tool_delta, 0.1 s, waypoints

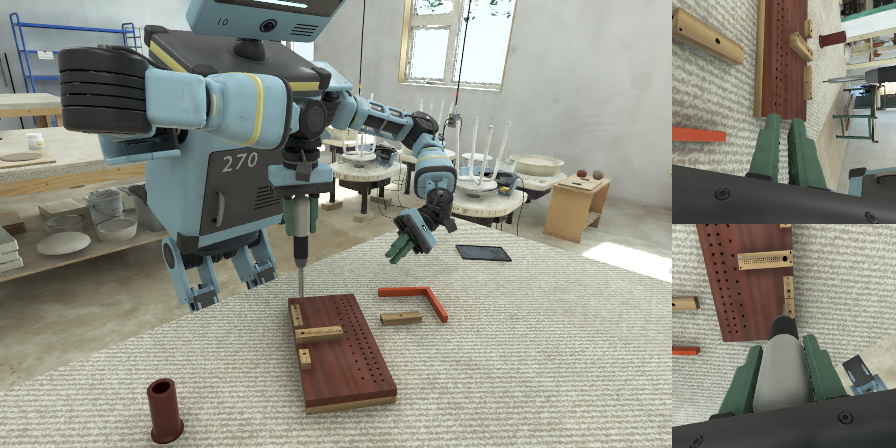R -57 301 735, 1 100 0, -93 1 -36, 35. L 152 430 888, -63 43 -65, -59 -80 5, 9. Base. Camera 1303, 1 37 93, 100 -4 0

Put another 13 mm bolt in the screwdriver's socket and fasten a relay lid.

R499510512500500500466 L493477454516495454501 B500500500
